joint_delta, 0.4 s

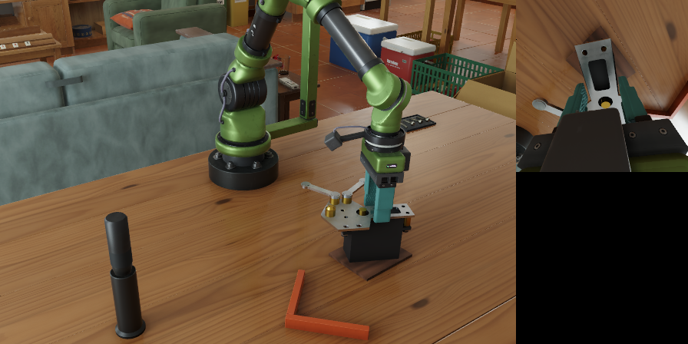R joints 1 25 6 101 -20 63 -75, 424 24 108, 1 0 -100, 90 -44 1, 49. Camera 1062 -653 647, -74 49 -46, 55 84 0

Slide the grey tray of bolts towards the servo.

R498469503484486556482500
